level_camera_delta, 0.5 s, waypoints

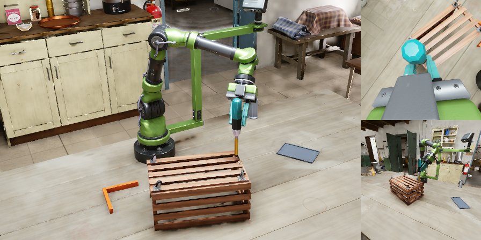R 159 696 1321, -21 79 -57, -94 0 34, 29. Camera 981, -2 46 89, 100 4 0

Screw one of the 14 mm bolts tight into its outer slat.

R500507500500500500471
